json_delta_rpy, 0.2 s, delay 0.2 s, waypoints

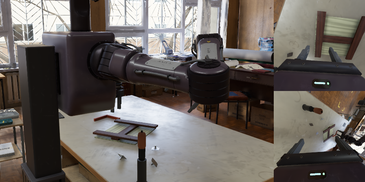R 385 -148 377, -1 67 -74, -41 67 62, 110. L 438 459 189, -1 2 -100, 85 53 0, 68. Base. Camera -362 -1010 651, 53 82 -21, 84 -54 0

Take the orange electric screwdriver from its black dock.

{"right": {"position": {"x": -12.2, "y": 50.3, "z": 2.7}, "rotation": {"roll": -1.8, "pitch": -3.3, "yaw": 9.6}}, "left": {"position": {"x": 0.4, "y": 0.1, "z": 1.0}, "rotation": {"roll": -0.1, "pitch": -0.1, "yaw": 0.0}}}
